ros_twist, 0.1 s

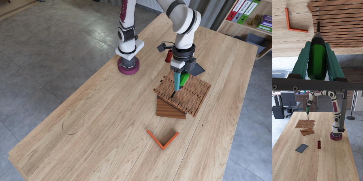R 405 -161 306, 28 -5 -96, 18 98 1, 31. Camera 410 -489 725, -28 41 -87, 82 57 0

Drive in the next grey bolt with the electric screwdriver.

twist: {linear: {x: 0.000, y: 0.000, z: 0.000}, angular: {x: 0.00, y: 0.00, z: 0.00}}
gripper: {position: 0.000}
